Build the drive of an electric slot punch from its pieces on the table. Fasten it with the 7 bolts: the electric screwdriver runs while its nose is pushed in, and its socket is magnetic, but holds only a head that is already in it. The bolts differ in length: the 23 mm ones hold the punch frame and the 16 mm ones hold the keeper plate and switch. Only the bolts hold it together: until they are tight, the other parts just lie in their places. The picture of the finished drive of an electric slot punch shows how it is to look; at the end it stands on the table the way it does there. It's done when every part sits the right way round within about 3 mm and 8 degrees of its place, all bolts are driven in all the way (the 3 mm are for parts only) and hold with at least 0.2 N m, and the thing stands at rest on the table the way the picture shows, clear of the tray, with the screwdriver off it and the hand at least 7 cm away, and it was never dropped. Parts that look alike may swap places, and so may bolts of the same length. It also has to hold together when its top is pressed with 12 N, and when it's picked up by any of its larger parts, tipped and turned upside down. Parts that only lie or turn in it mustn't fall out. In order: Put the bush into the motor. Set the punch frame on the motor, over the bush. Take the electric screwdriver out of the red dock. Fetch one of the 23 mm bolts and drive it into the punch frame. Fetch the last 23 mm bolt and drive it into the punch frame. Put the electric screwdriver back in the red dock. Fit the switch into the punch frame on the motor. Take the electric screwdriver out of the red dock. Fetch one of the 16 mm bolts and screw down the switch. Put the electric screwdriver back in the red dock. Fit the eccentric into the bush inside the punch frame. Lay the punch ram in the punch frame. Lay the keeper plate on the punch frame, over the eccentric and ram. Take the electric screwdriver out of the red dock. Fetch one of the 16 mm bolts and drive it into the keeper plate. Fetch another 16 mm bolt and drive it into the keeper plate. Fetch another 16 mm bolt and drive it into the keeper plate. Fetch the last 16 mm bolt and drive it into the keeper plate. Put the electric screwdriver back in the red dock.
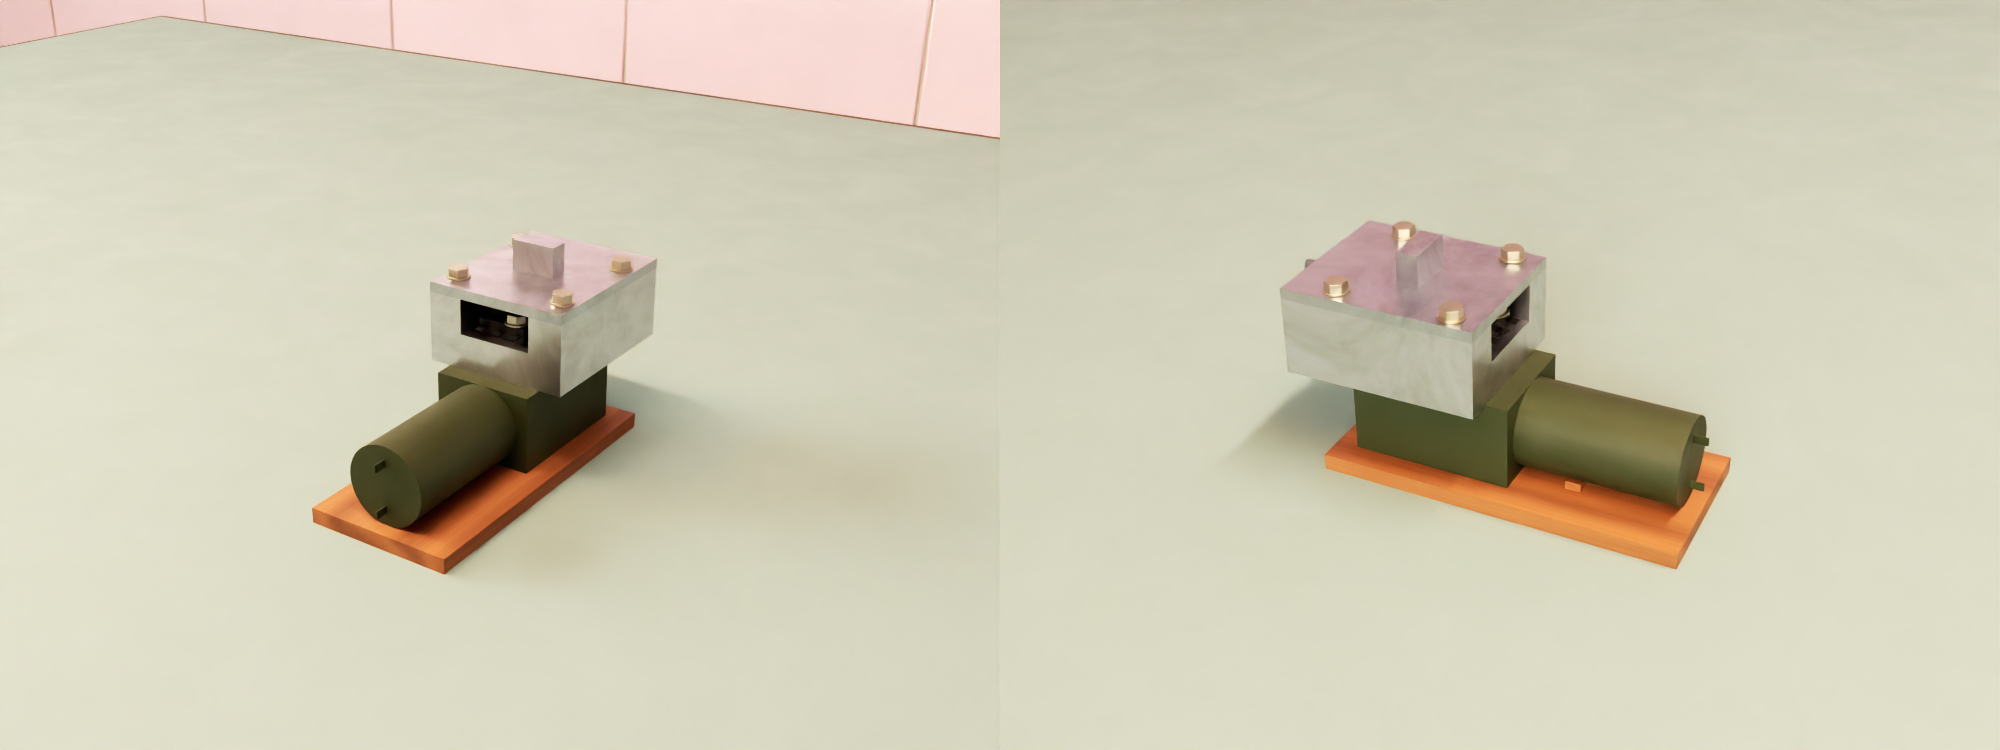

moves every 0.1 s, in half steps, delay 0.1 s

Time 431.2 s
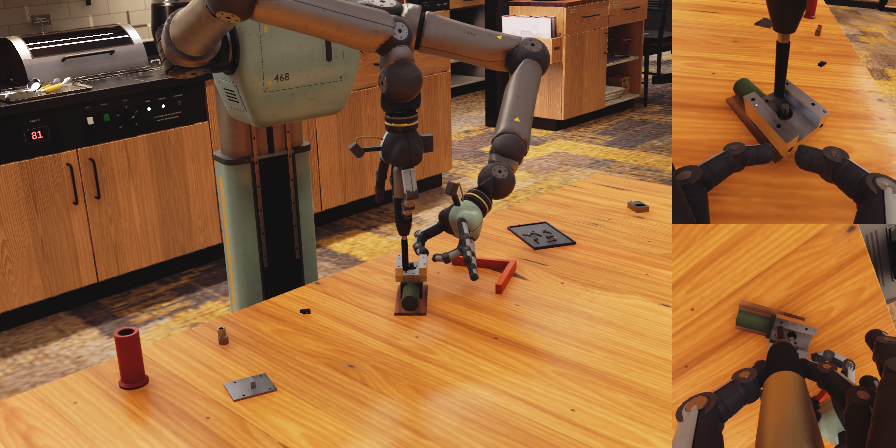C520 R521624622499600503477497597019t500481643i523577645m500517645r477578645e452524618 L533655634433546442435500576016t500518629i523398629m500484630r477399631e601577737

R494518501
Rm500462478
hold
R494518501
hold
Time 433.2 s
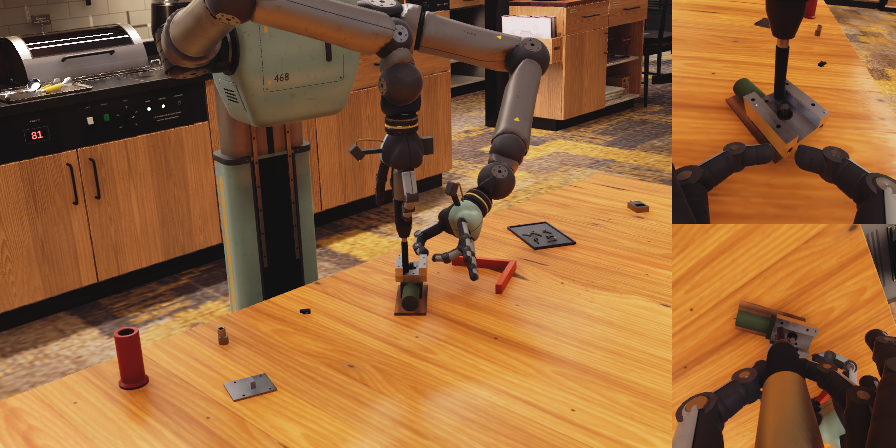C520 R521625622499600502477497597019t500481643i523577645m500517645r477578645e452524618 L533655634433546442435500576016t500518629i523398629m500484630r477399631e601577737

R491518500
hold
hold
hold
R494520501
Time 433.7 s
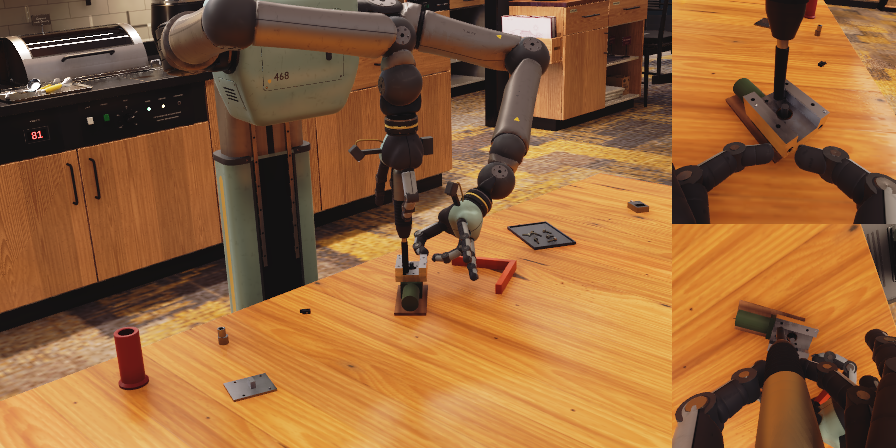C520 R521625622499600503477497597019t500481643i523577645m500517645r477578645e451535614 L533655634433546442435500576016t500518629i523398629m500484630r477399631e601577737

hold
hold
hold
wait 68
L499496498
L499490498
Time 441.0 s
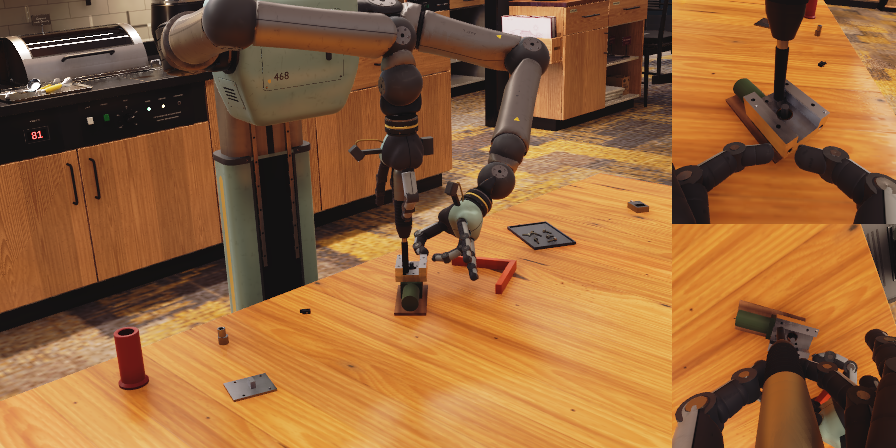C520 R521625622499600503477497597019t500481643i523577645m500517645r477578645e451535614 L533655634433546442435500576016t500518629i523398629m500484630r477399631e601577737

L496482497
L489472492
L480470485
L471478476
R494516501 L470490475
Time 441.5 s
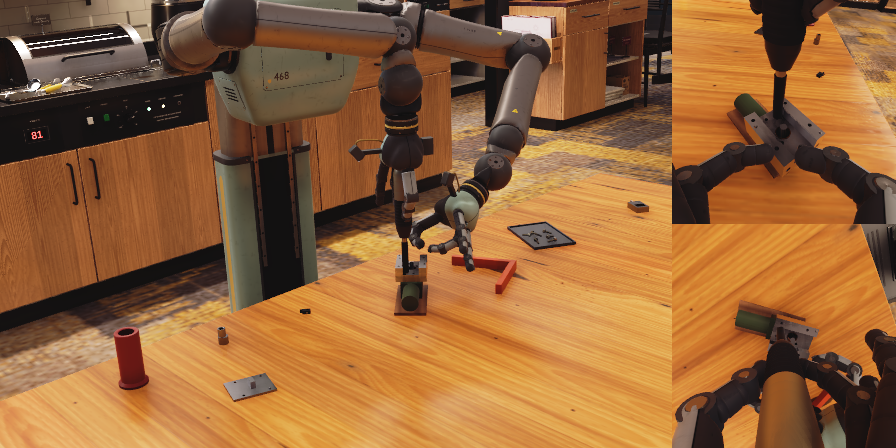C520 R521625622499600503477497597019t500481643i523577645m500517645r477578645e451535614 L530649632433546442435500576016t500518629i523398629m500484630r477399631e601575736

R494506501e502496504 L480500485
R496498500 L490506494
R496496502e503486505 L496508500
R496498502e505482506 L497510504499500498500
R496498502 L498516505501500497500
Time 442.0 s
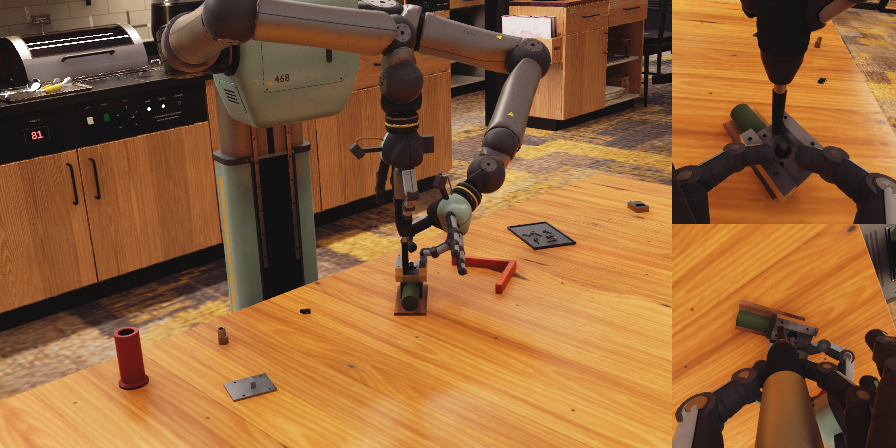C520 R521624622498600503477496597019t500481643i523577645m500517645r477578645e451532615 L526650629433546442435500576016t500518629i523398629m500484630r477399631e600577732

R496498502e503488505 L498516505504500498500
R496496500e503482505 Le498498492
R496488502e502478508
R496470502e500466513
R496456502e498458514 L497500504500500500500t500503500m500496501
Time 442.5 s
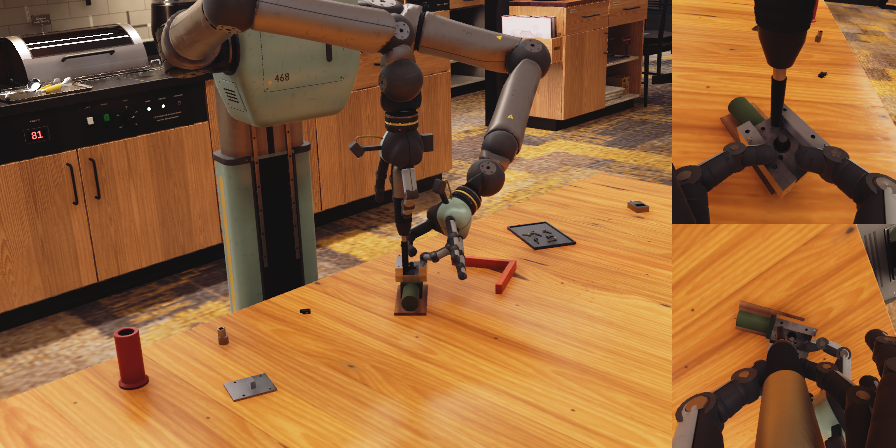C520 R521623622498600504477496597019t500480644i523577645m500517645r477578645e451528617 L526652629433548443435499576016t500518629i523398629m500484630r477399631e600577732

R496460502 L496492500498500501500t500506500m500491501
R499468503501498497500 L496488497t500507500m500489501
R501480502504494494500 L498488496m500494500
R504484505508488489500 L499484498m500499500
R511480508514478482500 L496476502
